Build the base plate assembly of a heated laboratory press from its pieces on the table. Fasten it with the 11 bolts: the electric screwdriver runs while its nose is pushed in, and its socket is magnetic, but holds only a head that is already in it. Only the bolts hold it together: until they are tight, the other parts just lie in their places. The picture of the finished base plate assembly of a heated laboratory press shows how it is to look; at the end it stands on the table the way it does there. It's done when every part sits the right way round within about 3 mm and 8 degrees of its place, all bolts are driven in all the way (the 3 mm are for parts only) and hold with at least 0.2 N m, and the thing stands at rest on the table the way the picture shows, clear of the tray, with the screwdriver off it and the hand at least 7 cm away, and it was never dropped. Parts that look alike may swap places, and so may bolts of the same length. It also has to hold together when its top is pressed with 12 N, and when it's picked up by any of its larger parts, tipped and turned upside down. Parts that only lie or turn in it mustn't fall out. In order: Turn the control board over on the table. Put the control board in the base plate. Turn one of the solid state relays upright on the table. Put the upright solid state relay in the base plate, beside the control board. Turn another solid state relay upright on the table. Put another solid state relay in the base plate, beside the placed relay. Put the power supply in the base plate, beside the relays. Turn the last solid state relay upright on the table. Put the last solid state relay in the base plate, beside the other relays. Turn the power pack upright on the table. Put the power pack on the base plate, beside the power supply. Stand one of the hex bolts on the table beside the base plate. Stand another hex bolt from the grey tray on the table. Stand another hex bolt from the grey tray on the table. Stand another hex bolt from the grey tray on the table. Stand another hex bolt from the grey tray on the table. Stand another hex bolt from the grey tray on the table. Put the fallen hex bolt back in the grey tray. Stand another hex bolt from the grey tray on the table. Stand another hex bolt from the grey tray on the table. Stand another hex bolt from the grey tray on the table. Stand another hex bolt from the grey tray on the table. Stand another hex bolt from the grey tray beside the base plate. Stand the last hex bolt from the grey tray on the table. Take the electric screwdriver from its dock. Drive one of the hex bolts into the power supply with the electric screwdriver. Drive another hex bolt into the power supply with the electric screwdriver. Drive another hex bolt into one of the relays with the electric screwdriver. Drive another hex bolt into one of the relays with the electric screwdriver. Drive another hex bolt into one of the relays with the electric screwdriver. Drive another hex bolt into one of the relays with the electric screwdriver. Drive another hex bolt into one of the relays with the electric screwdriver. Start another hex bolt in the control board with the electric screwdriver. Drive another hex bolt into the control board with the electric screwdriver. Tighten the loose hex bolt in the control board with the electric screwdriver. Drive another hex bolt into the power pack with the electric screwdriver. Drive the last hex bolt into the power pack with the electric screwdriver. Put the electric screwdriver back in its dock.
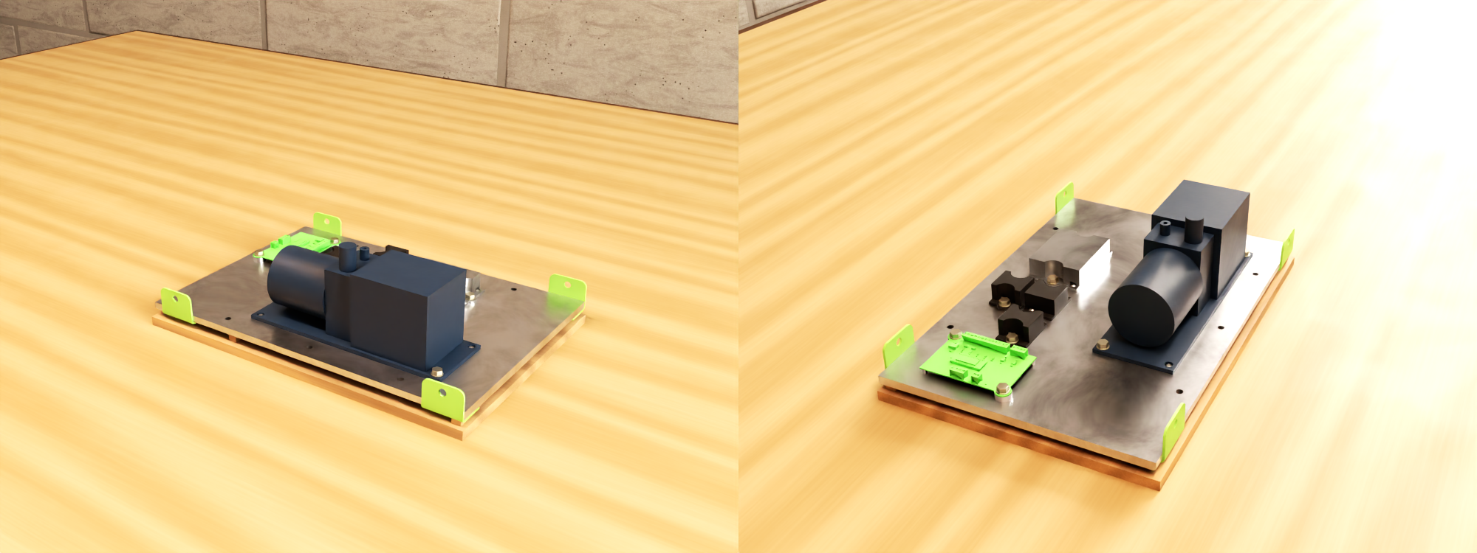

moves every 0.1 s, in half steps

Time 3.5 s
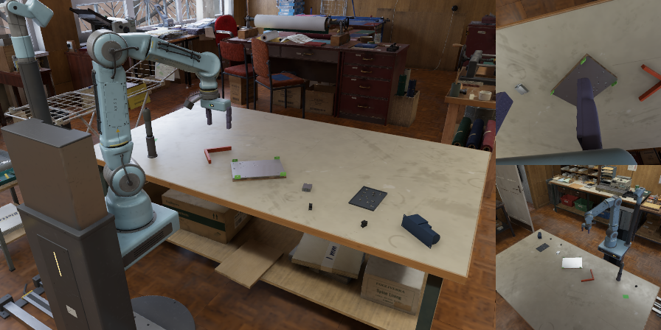C527 R464626582500600500416500554072e397551542

hold
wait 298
B500503500
B500514500
B500530500
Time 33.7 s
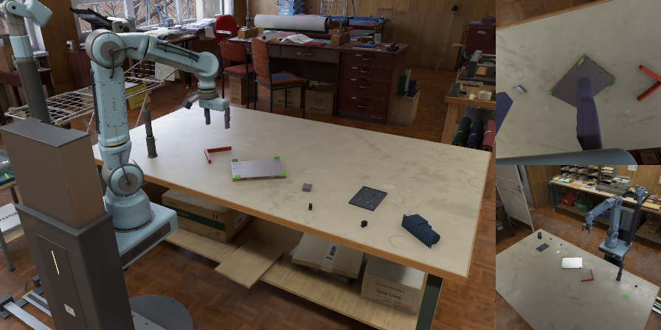C527 R461626584500600500416500554072e395551544

B500543500
B500550500
B500549500
B500540500
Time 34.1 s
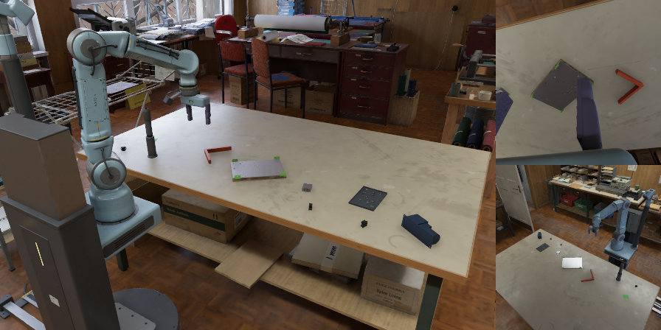C527 R443626596500600500416500554072e378551555

B500527500
B500511500
hold
hold
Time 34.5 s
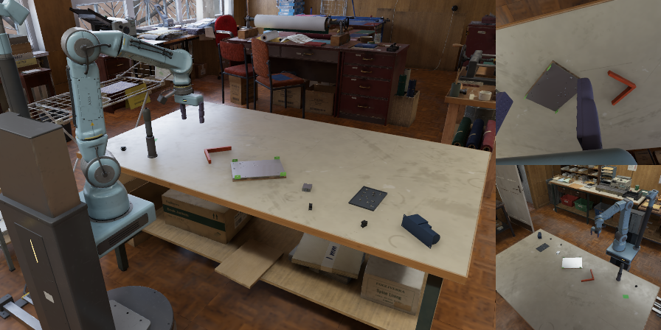C527 R440626598500600500416500554072e372551559

hold
hold
hold
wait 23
R498502507500498500500
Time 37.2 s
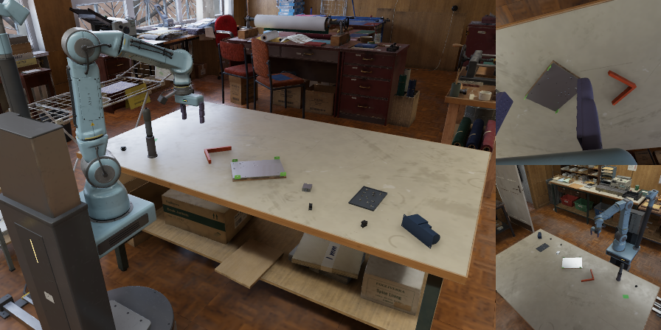C527 R440626598500600500416500554072e373551558

R498506518500494500500
R495512538500486500493
R488520562502478499500
R484524580502472499493
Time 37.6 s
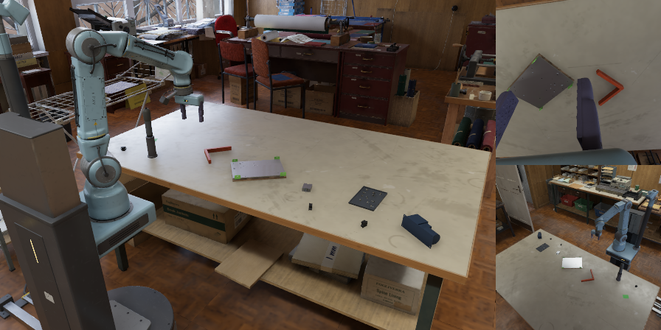C527 R438629606500600500411500546065e376552561

R484526586502468499500
R484528586502468499500
R482528585504468499500
R482528585504468499496
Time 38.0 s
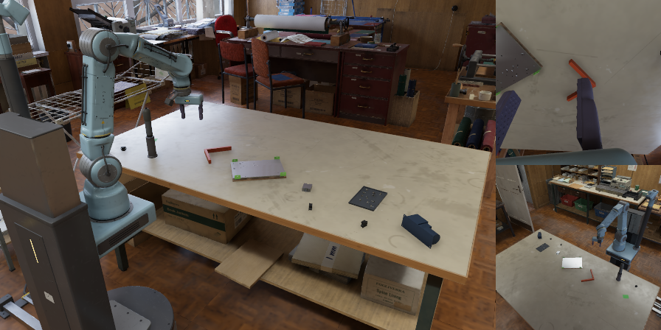C527 R434635628500600502402500519059e383553569

R482530587502468499500
R482530585503468501500
R477530585504466501500
R475532583504466499496
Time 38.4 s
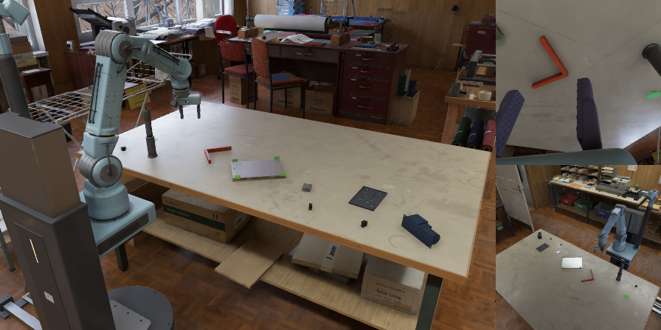C527 R430641645499600504400499497059e391556580

R477532583502466499500
R475532583503464501500
R471534578504466501500
R468534575504466501497
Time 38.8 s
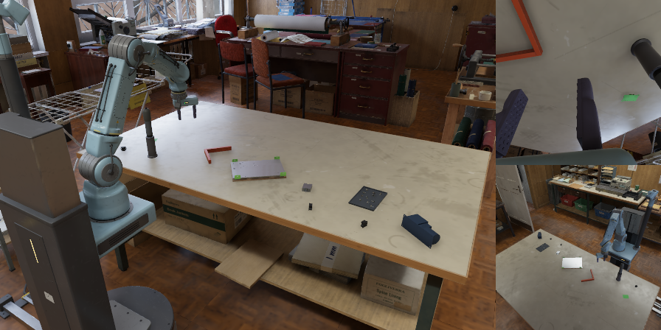C527 R423650664498600505405500468051e397562592

R467534573503464501500
R467532569503464501500
R463532569503464501500
R460532565503466501496
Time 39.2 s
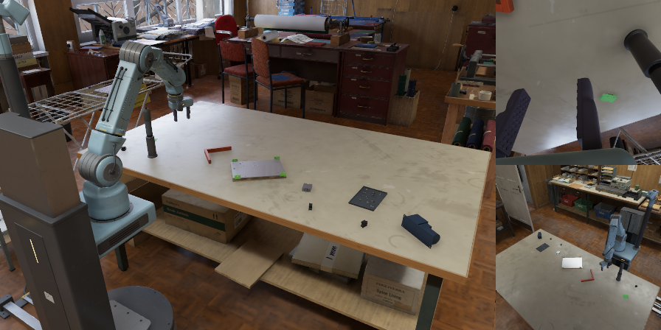C527 R416657680495600506418499443048e401569604

R460532559503466501500
R459532557503464501500
R457534558503464501500
R456534554503466501496
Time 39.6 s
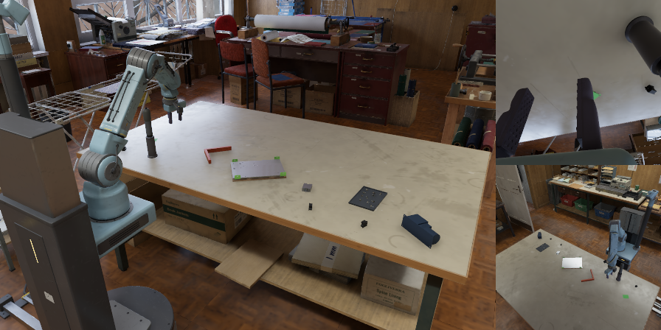C527 R407664693493600505436500423044e403577615

R452534551503466501500
R452536549503464501500
R451534547501466504500
R450534545501466504500
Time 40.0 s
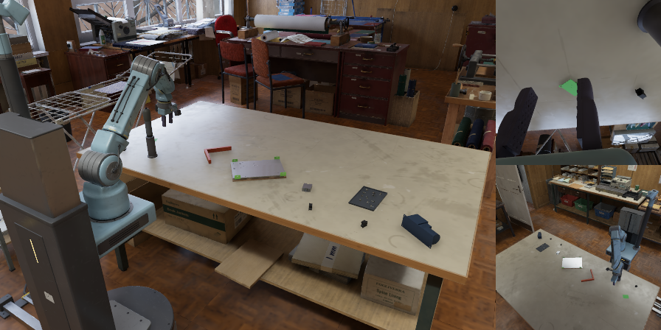C527 R396672704489599504459499409044e402586626

R449536542501466502500
R446536540503466501503
R446536540501464502503
R449538535501466502503
